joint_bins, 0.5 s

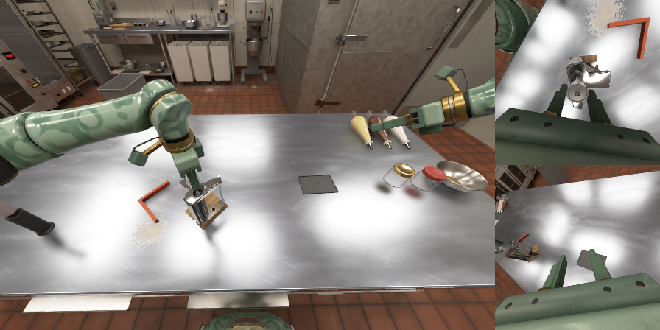R joints 92 75 -77 88 -79 69 -43, 569 -382 314, 49 57 -67, 57 -78 -25, 42. L joints 94 39 -82 112 -131 118 153, 446 150 227, 0 0 -100, 87 49 0, 38. Torso joints 305. Base. Head 0 46. Camera 159 0 581, 69 0 -72, 0 -100 0

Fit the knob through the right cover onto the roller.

128 128 128 128 128 128 128 97 120 128 126 128 123 122 131 0 128 128 128 128 128 128
